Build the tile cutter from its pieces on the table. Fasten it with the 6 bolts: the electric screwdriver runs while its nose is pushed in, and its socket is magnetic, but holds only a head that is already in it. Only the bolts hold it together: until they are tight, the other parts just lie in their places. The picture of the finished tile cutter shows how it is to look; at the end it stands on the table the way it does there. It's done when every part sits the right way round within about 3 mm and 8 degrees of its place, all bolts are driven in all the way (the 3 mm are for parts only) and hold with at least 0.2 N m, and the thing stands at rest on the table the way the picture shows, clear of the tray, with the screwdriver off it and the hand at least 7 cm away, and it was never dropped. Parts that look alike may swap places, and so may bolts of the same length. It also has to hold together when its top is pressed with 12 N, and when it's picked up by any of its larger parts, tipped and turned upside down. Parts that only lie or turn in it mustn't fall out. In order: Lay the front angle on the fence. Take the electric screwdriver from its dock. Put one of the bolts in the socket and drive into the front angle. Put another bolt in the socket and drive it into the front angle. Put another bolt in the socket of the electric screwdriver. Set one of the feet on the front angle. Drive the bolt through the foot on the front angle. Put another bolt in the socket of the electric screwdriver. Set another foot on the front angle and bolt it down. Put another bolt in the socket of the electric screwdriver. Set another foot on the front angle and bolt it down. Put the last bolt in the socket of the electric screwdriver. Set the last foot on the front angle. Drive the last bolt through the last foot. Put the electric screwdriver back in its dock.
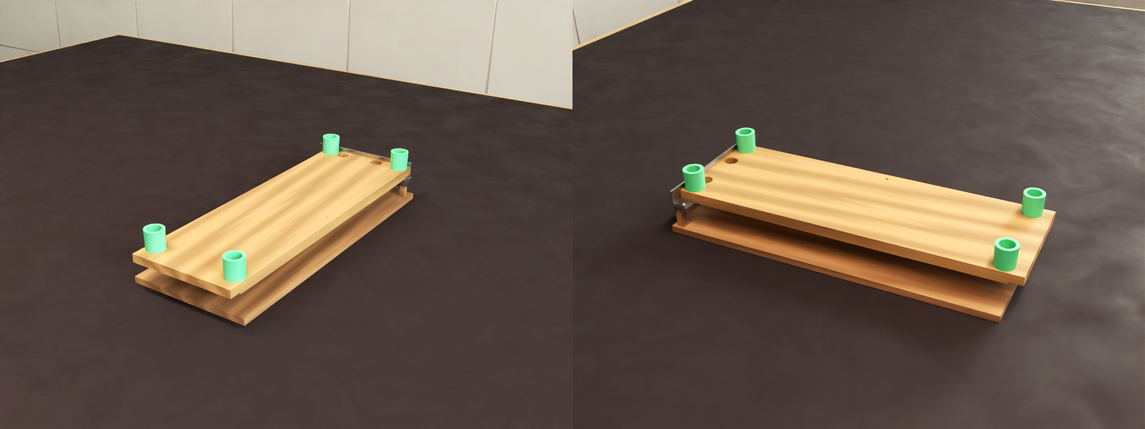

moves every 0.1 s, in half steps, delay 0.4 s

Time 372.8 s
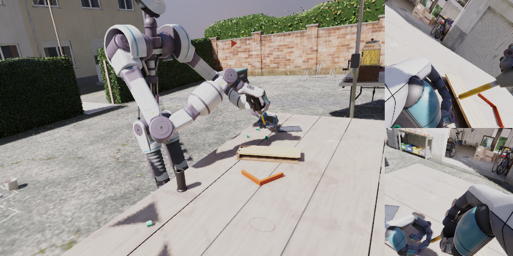C518 R584590591523593529588492453025t522536653i533580653m508582653e453591540 L594623599453538420414499550000t524449632i528434635m509445586e538566744

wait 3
R498498499 L501500502
R493498496498496501500 L508498515
R488498491495492503500 L514496526500502500500
R481498486493488504500 L506496516505510497500
R476498483492484506500 L491498495508520492500
R471500478490482508500 L478500473511528491500
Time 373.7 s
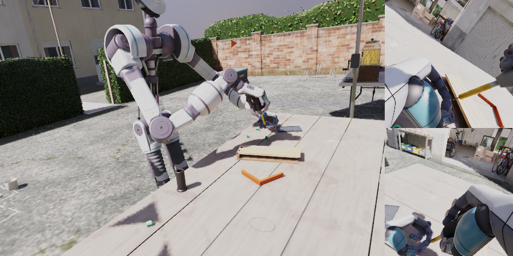C518 R583590591523593528588492454025t522536653i533580653m508582653e453591539 L594623600453538420414499550000t524449632i528434635m509445586e537566745

R468500475489480509500 L468504458513532489500
R467500476487478511500 L466504451514534487500e559478458
R467500476487476511500 L464502451514534487500
R465500476487476509500 L464502451512534487500
R463498475487476509500 L462502450512534485500
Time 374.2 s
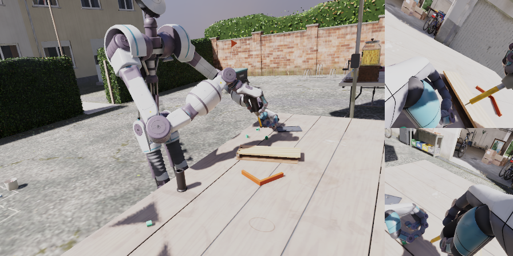C518 R578590587516596524593493465025t522536653i533580653m508582653e451588533 L593623601445544429421499561000t524449632i528434635m509445586e543562743

R463500475487478511500 L462500448511534484500
R463502475489478511500e489470458 L464496449509532484500
R465502478489476511500 L460498450509532484500
R465504478487476509500 L459500452509532484500
R468512481490480508500 L460506450507534483500e528504435
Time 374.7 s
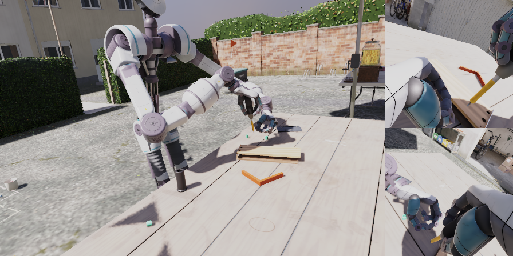C518 R568591581504599514599498486025t522536653i533580653m508582653e448582521 L582625588433559454443500582000t524449632i528434635m509445586e555560731

R472522482492484508500 L461512452505532483500
R481528486494488507500 L462524456504528485500
R488532491495492505500 L466536466503522488500
R492530498 L476538481502512494500
R498524501 L489532493
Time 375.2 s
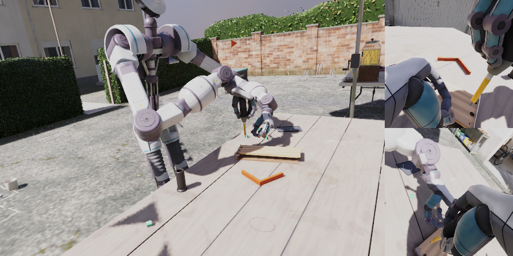C518 R558594574493600502600506506025t522536653i533580653m508582653e444575512 L571626576433571480471500596000t524449632i528434635m509445586e563561715

R499512502 L496518501
L498506501
L500498500499502498500
hold
L500500500500500500500
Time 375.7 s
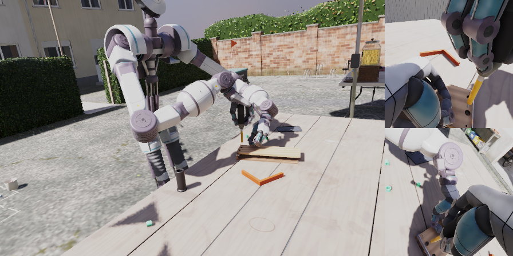C518 R555602572490599497599510512025t522536653i533580653m508582653e440576511 L564634569437577492487499599000t524449632i528434635m509445586e564565703

hold
L500500500
Ri498491498
hold
hold
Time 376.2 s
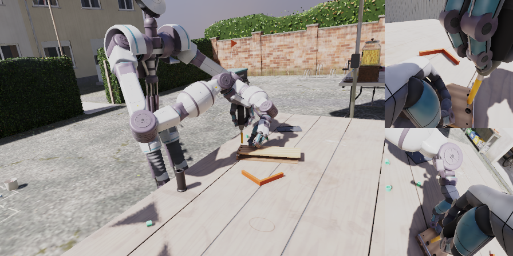C518 R555603572490599497599510512025t522536653i533580653m508582653e440576511 L564635569437577492487500599000t524449632i528434635m509445586e564566703

Ri499490497
hold
hold
hold
hold
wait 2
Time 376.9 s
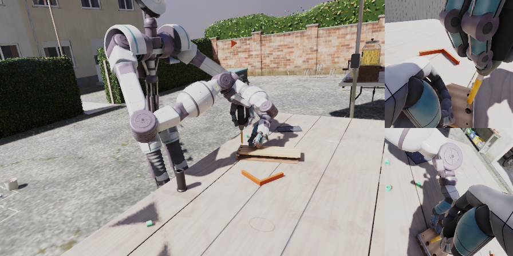C518 R555603572490599497599510512025t522536653i534580654m508582653e440576511 L564635569437577492487500599000t524449632i528434635m509445586e564566703

hold
hold
hold
hold
hold
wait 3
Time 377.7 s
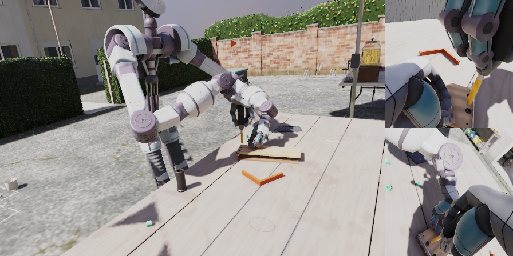C518 R555603572490599497599510512025t522536653i534580654m508582653e440576511 L564635569437577492487500599000t524449632i528434635m509445586e564566703

hold
hold
hold
hold
hold
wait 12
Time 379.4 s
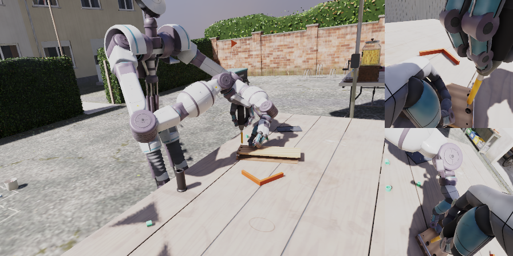C518 R555603572490599497599510512025t522536653i534580654m508582653e440576511 L564635569437577492487500599000t524449632i528434635m509445586e564566703

hold
hold
hold
hold
Ri498490497
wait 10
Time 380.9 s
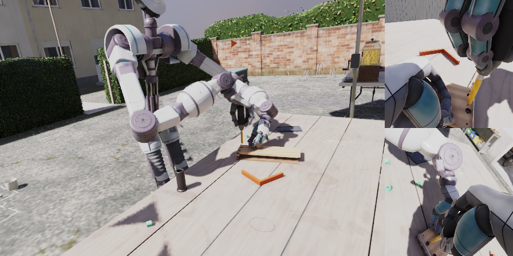C518 R555603572490599497599510512025t522536653i534580654m508582653e440576511 L564635569437577492487500599000t524449632i528434635m509445586e564566703

hold
R500498500
R497504503t501527491
R492512506
R492518506
R497516503
R498510501
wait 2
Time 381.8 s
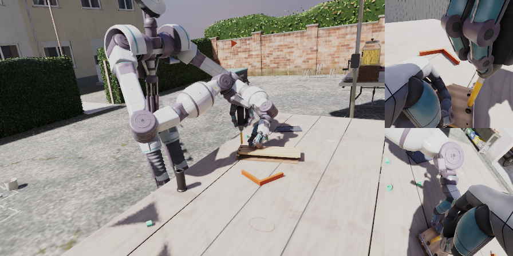C518 R554604573490599497599510512025t522536653i534580654m508582653e439576511 L564635569437577492487500599000t524449632i528434635m509445586e564566703

R500498500
hold
hold
hold
hold
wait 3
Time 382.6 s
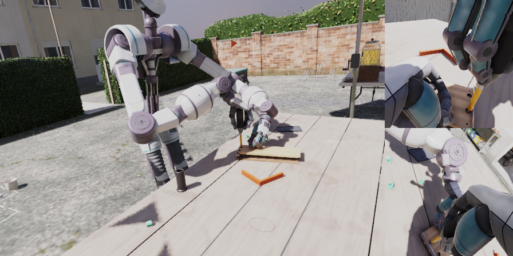C518 R553607573490599497599510512025t522536653i534580654m508582653e438577512 L564635569437577492487500599000t524449632i528434635m509445586e564566703

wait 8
R500498500
R501502498
R499506498
R499508498
R500506500
R500506500
R500506500
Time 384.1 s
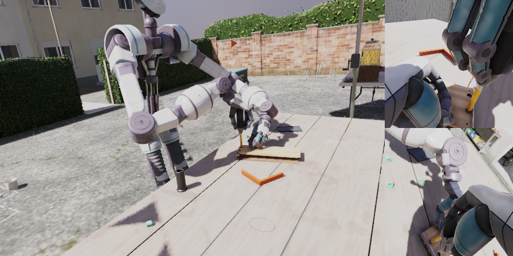C518 R553607573490599497599510512025t522536653i534580654m508582653e438578512 L564635569437577492487500599000t524449632i528434635m509445586e564566703

R498508499
R498508499
R498510499
R499508498
hold
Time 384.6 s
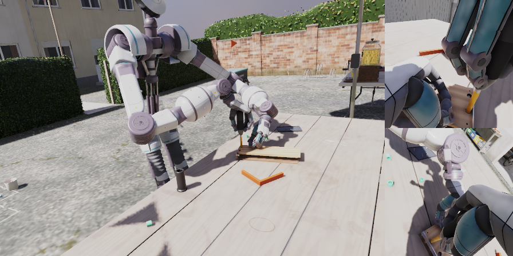C518 R553610573490599498599510512025t522536653i534580654m508582653e437578512 L564635569437577492487500599000t524449632i528434635m509445586e564566703

hold
R501506498
hold
R500506500
hold
